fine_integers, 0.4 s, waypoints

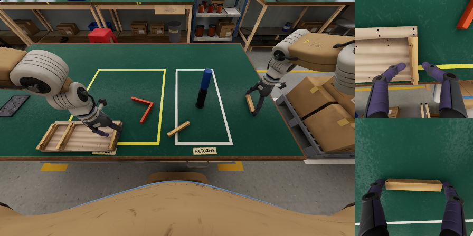R 514 -398 16, 0 0 -100, -100 8 0, 126, tips 0 -74 146, 0 73 147. L 318 282 42, -1 -2 -100, 2 -100 2, 35, tips 0 26 146, 0 -26 147. Base. Head 0 57. Camera 101 0 511, 54 0 -84, 0 -100 0
51439,-39812,1625,21284,-23097,-60,12610,0,-7388,14599,0,7263,14713,31780,28174,4151,31181,251,-116,3524,0,2594,14554,0,-2590,14687,0,0,0,7,9957

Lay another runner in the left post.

51434,-39842,1646,21282,-23102,-61,10183,0,-6205,14778,0,5635,14996,31786,28179,4147,31181,250,-116,3572,0,2605,14552,0,-2627,14695,-3,-15,-1,4,9957
